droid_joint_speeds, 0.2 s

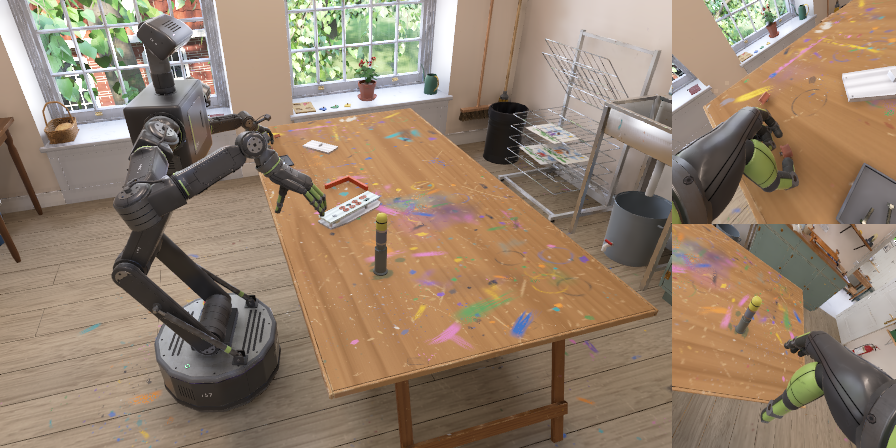R joints 52 82 -37 118 -107 75 -146, 443 -376 322, 0 0 -100, 100 0 0, 96, tips 15 -12 123, 21 106 124, 4 106 125, -13 107 122, -28 104 102. L joints -33 38 46 80 35 -44 52, 217 725 18, 32 -5 -95, -16 -99 0, 21, tips 17 -22 107, 17 -72 108, 6 -43 74, -10 -40 66, -21 -39 60. Torso joints 458. Base. Camera 551 -1463 980, -1 84 -55, 100 -1 -3

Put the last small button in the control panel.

[0.00, 0.00, 0.00, 0.00, 0.00, 0.00, 0.00, 0.00, 0.000, 0.000, 0.000, 0.000, 0.000, 0.000, 0.000, 0.000, 0.000, 0.000, 0.000, 0.000, 0.000, 0.000, 0.000, 0.04, -0.01, -0.03, -0.01, -0.12, -0.02, 0.13, 0.78, 0.000, 0.000, 0.000, 0.000, 0.000, 0.000, 0.000, 0.000, 0.000, 0.000, 0.000, 0.000, 0.000, 0.000, 0.000, 0.000, 0.000, 0.000, 0.00]
